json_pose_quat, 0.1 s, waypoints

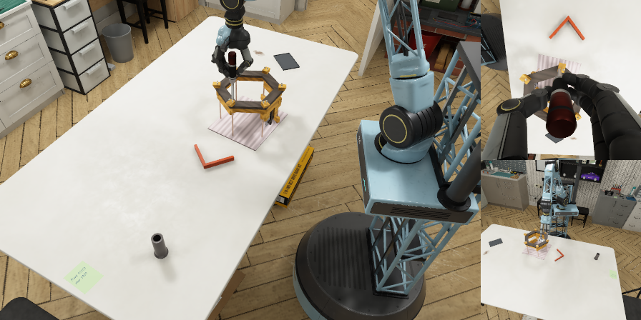R 646 -259 353, 3 0 -100, 96 -28 3, 17, tips 0 -23 174, 30 11 176, 0 17 178, -30 95 176. Base. Camera 464 934 1154, 9 -67 -73, -99 -13 0
{"arm": {"position": [0.646, -0.259, 0.353], "rotation": [0.010, 0.801, 0.599, 0.011], "gripper": 0.017, "thumb": [0.000, -0.023, 0.174], "index": [0.030, 0.011, 0.176], "middle": [0.000, 0.017, 0.178], "ring": [-0.030, 0.095, 0.176]}, "base": [0.000, 0.000, 0.000]}

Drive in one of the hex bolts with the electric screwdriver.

{"arm": {"position": [0.647, -0.259, 0.354], "rotation": [0.007, 0.801, 0.599, 0.008], "gripper": 0.002, "thumb": [0.000, -0.004, 0.166], "index": [0.030, -0.001, 0.171], "middle": [0.000, -0.007, 0.167]}, "base": [0.000, 0.000, -0.001]}
